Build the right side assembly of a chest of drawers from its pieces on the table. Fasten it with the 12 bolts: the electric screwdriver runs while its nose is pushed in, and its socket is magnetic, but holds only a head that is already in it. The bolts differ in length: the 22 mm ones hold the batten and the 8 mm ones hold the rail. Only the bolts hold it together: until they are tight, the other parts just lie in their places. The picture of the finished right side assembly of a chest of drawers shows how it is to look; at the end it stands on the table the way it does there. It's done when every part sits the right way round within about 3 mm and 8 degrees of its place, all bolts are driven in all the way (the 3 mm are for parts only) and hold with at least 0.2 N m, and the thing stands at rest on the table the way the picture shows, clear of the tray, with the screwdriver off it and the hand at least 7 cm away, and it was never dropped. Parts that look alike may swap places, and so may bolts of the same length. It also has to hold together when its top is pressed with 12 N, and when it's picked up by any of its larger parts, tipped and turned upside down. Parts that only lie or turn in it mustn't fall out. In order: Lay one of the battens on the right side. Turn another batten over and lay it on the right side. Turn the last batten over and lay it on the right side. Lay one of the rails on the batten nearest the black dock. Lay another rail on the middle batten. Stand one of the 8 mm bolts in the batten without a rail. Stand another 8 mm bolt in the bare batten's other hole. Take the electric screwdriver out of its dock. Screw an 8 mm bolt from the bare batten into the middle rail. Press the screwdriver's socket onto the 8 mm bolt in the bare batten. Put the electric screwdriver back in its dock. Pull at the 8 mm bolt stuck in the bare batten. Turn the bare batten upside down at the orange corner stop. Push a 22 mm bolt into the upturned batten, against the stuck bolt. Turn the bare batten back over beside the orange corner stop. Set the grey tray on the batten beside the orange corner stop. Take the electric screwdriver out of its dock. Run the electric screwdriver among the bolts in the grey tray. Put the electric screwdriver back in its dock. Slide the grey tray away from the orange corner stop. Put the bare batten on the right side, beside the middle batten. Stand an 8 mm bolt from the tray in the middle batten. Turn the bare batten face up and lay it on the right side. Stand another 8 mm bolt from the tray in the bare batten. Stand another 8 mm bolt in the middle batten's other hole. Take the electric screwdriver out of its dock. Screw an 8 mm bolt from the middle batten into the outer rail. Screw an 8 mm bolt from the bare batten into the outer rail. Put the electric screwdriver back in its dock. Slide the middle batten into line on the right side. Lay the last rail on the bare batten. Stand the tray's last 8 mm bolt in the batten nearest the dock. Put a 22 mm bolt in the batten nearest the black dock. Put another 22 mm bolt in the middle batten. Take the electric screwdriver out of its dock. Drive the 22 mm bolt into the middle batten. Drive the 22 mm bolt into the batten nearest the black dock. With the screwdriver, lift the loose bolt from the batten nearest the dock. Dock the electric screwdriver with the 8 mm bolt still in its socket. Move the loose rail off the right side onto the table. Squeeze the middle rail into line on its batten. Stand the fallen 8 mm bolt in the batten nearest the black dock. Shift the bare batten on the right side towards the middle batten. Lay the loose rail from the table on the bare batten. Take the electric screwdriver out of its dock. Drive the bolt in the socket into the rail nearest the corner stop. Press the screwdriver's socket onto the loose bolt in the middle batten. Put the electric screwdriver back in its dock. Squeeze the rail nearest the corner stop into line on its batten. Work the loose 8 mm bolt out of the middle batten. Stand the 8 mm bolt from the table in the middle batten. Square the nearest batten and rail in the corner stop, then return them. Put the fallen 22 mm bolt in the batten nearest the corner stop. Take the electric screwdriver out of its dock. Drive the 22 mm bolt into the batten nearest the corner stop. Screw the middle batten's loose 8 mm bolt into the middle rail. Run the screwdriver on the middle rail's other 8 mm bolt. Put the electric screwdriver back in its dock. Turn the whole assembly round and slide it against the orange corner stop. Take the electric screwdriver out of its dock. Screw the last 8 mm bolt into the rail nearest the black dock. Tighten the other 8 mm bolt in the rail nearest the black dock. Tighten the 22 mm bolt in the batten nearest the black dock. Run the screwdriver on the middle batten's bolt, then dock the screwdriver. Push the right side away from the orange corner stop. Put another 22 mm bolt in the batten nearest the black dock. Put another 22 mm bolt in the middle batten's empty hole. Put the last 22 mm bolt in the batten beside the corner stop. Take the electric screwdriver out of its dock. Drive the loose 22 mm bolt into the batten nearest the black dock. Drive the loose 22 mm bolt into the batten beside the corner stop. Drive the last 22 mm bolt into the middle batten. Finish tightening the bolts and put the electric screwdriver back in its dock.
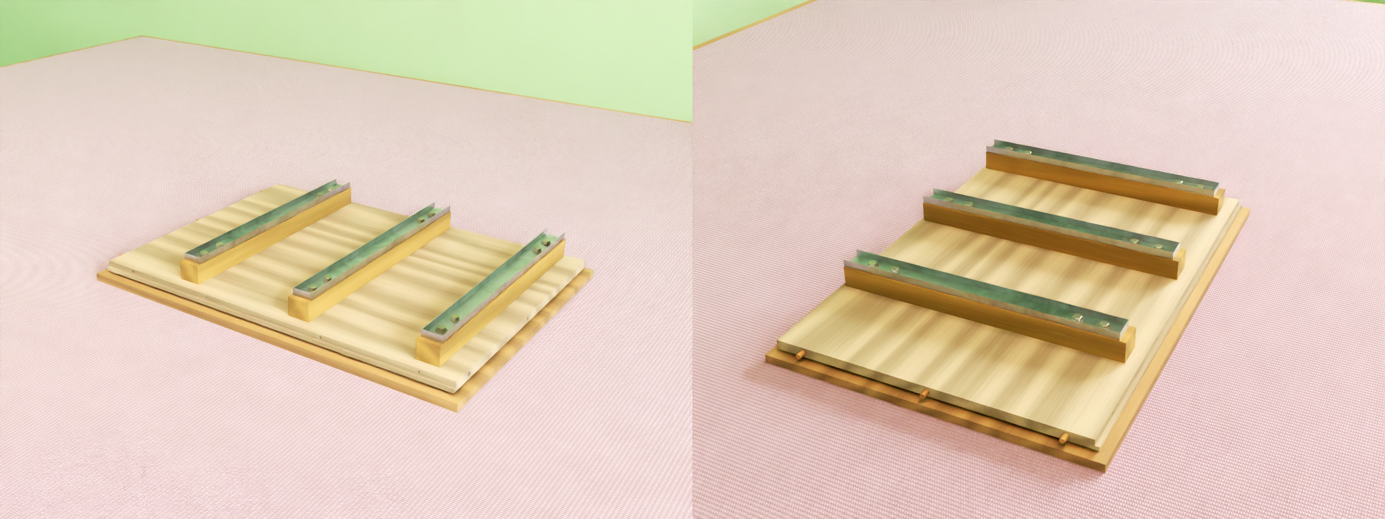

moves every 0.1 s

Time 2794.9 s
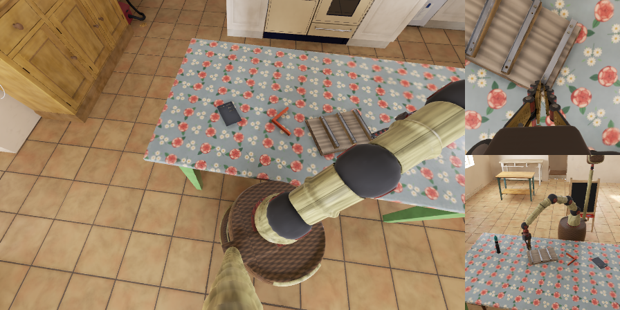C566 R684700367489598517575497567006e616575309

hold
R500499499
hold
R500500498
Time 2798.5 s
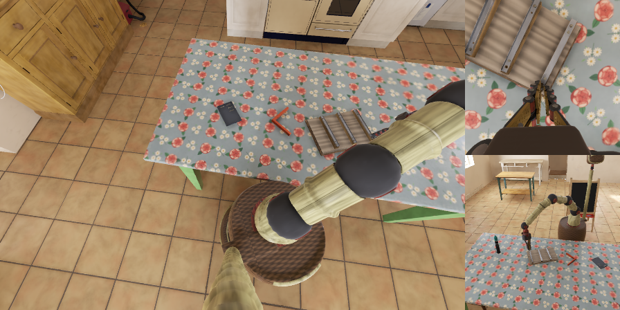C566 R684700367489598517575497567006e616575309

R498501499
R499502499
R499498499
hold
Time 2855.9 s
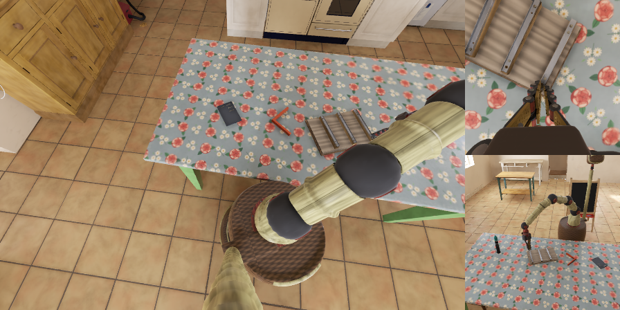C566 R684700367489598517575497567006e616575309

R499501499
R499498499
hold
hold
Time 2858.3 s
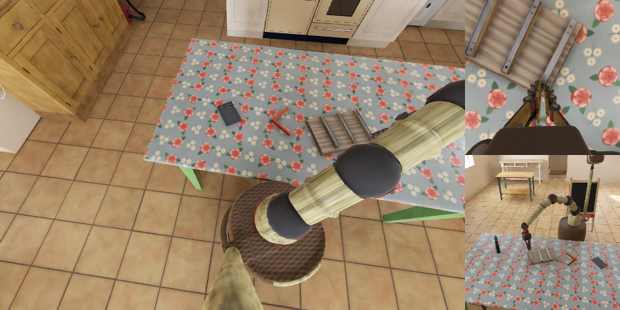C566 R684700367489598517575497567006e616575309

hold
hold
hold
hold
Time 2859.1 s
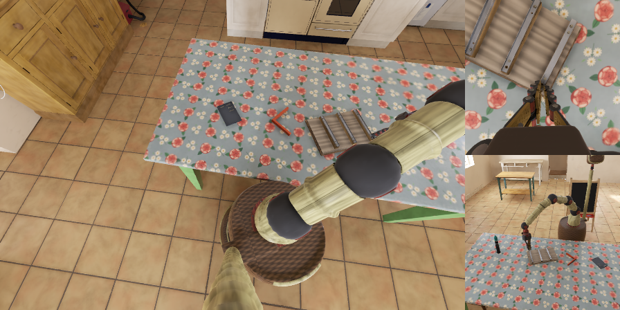C566 R684700367489598517575497567006e616575309

R500500499
R500501499
R499498499
hold
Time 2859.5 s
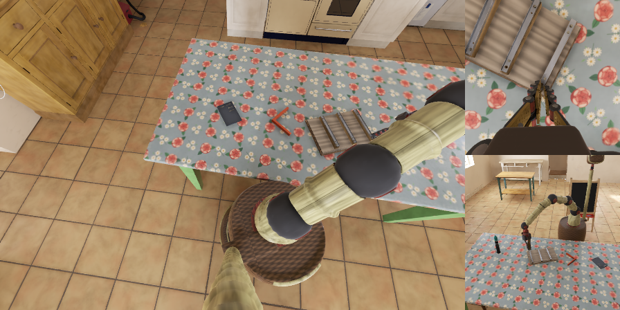C566 R684700367489598517575497567006e616575310

hold
hold
hold
hold
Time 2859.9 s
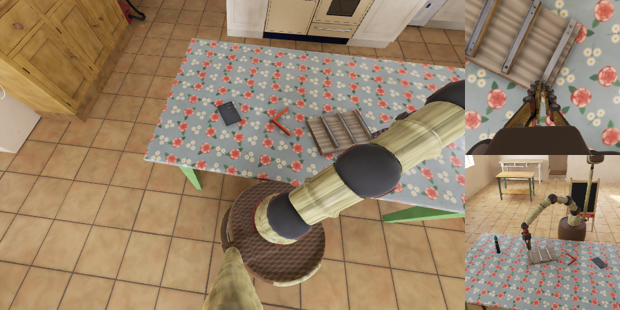C566 R684700367489598517575497567006e616575309

hold
hold
hold
hold
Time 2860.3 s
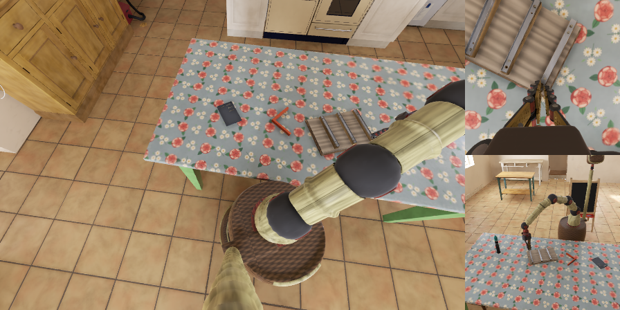C566 R684700367489598517575497567006e616575309

hold
hold
hold
hold
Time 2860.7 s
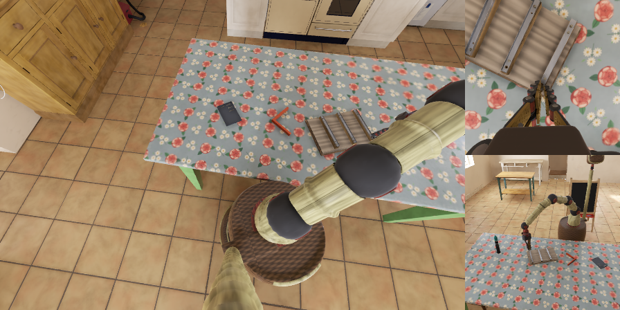C566 R684700367489598517575497567006e616575309

hold
hold
hold
hold
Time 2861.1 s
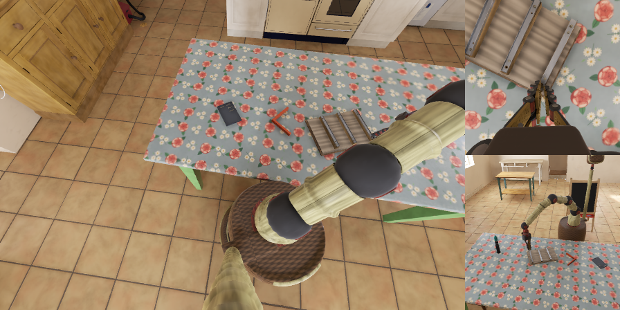C566 R684700367489598517575497567006e616575309

hold
hold
hold
hold
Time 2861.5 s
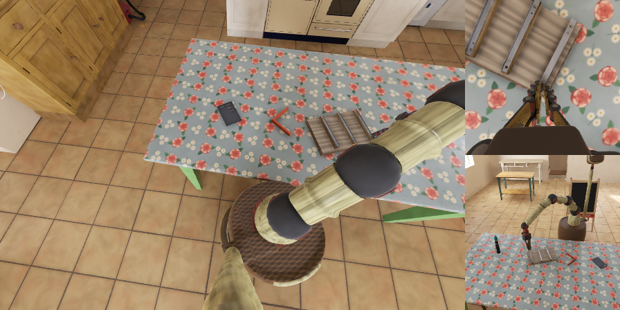C566 R684700367489598517575497567006e616575309

hold
hold
hold
hold
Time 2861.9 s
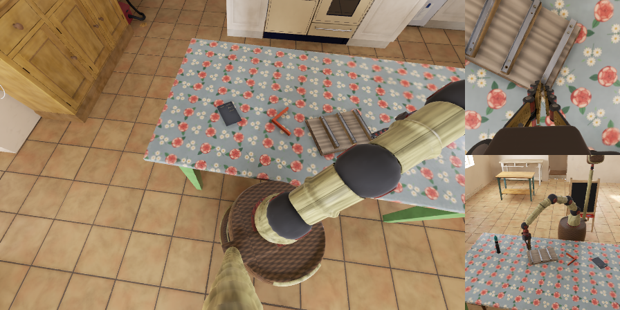C566 R684700367489598517575497567006e616575309

hold
hold
hold
R500498498
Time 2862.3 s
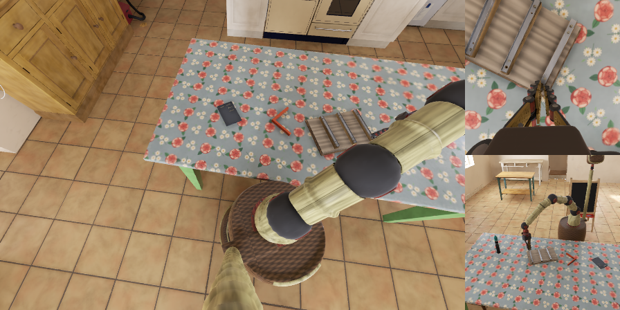C566 R684700367489598517575497567006e616575309

hold
R500499499
R499500499
R499501499
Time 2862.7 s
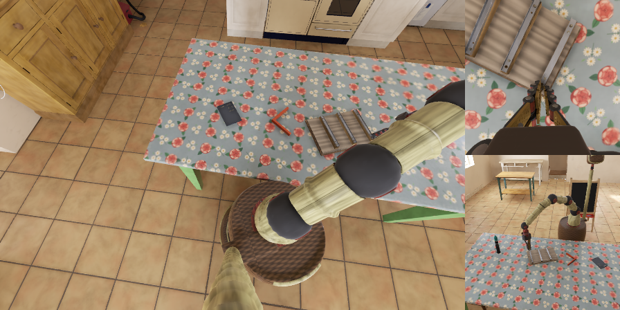C566 R684700367489598517574497567006e617575310

R499502499
R499498499
hold
hold
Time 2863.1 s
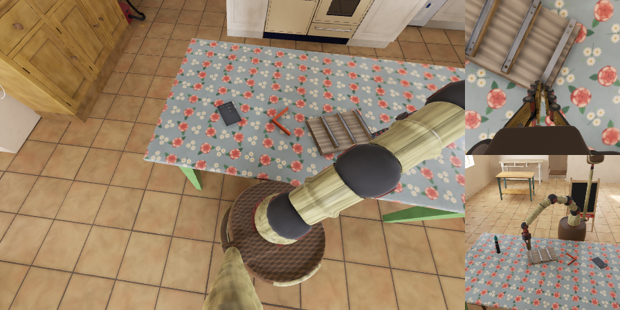C566 R684700367489598517575497567006e616575309

hold
hold
hold
hold
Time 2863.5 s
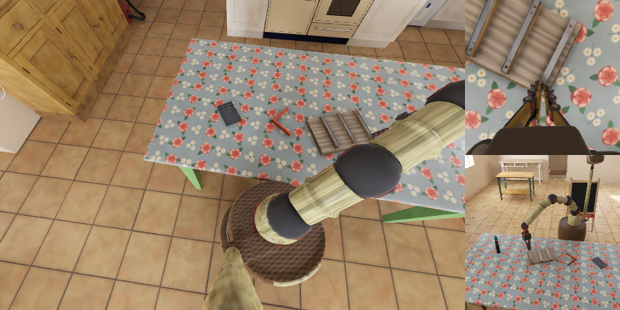C566 R684700367489598517575497567006e616575309

hold
hold
hold
hold
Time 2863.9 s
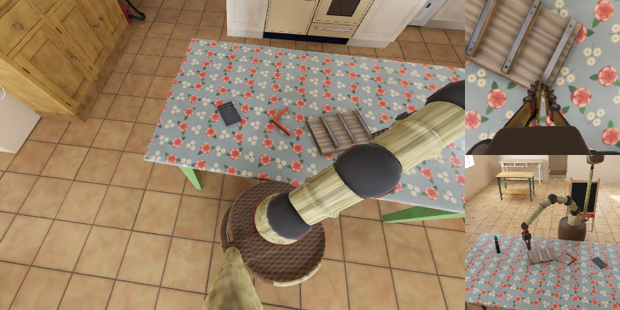C566 R684700367489598517575497567006e616575309

hold
hold
hold
hold
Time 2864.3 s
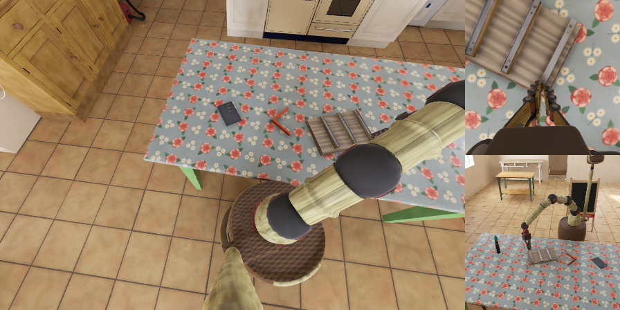C566 R684700367489598517575497567006e616575309

hold
hold
hold
hold
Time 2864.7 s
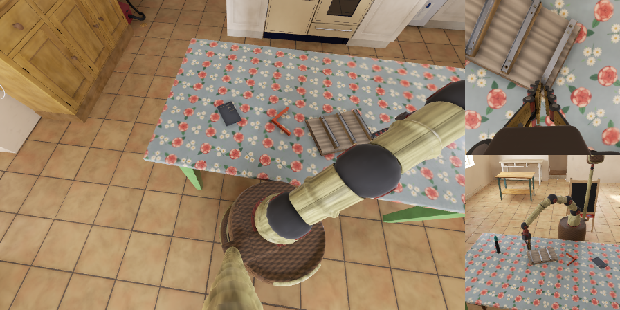C566 R684700367489598517575497567006e616575309

hold
hold
hold
hold
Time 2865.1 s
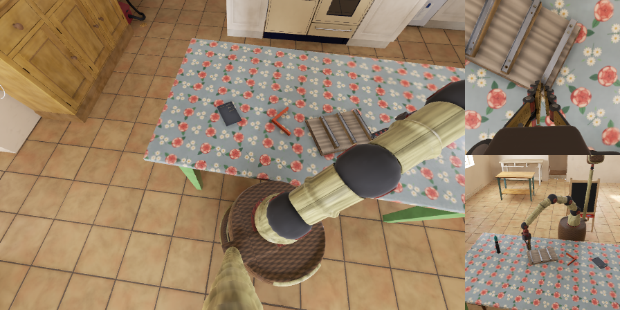C566 R684700367489598517575497567006e616575309

hold
hold
hold
hold
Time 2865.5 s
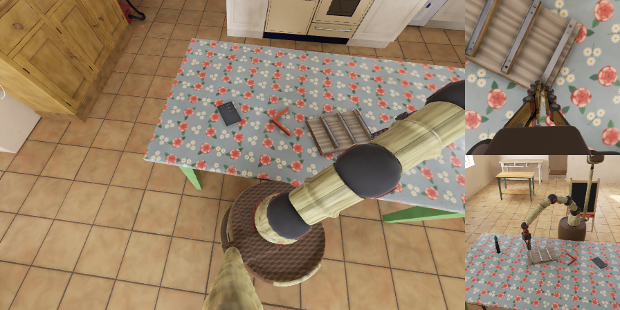C566 R684700367489598517575497567006e616575309

hold
hold
R499499499
hold
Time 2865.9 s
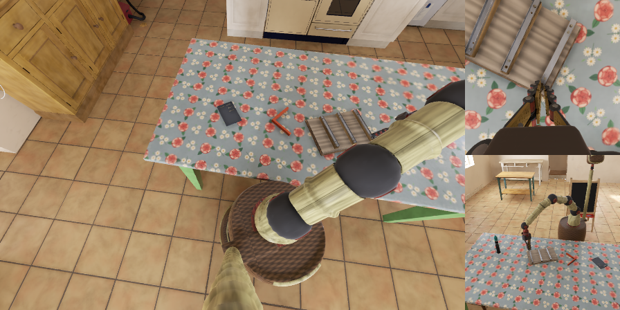C566 R684700367489598517575497567006e616575309

R499500499
R499501499
R499498499
hold
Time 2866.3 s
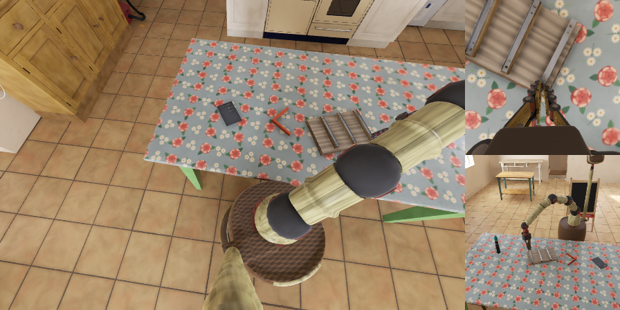C566 R684700367489598517575497567006e616575310

hold
hold
hold
hold
